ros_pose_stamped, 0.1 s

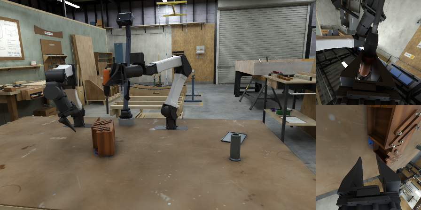R 445 -75 119, 2 47 -88, -47 78 41, 40. L 350 32 302, 73 -68 -4, 68 73 0, 29. Camera 1331 450 419, -96 -17 -21, -17 99 -3
right_pose: {position: {x: 0.4452, y: -0.0754, z: 0.1191}, orientation: {x: -0.233, y: 0.941, z: 0.234, w: 0.070}}
right_gripper: {position: 0.0402}
left_pose: {position: {x: 0.3502, y: 0.0319, z: 0.3020}, orientation: {x: 0.261, y: 0.671, z: -0.254, w: 0.646}}
left_gripper: {position: 0.0294}

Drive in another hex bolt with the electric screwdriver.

right_pose: {position: {x: 0.4453, y: -0.0754, z: 0.1190}, orientation: {x: -0.233, y: 0.941, z: 0.234, w: 0.070}}
left_pose: {position: {x: 0.3472, y: 0.0344, z: 0.2913}, orientation: {x: 0.265, y: 0.676, z: -0.251, w: 0.640}}
left_gripper: {position: 0.0194}
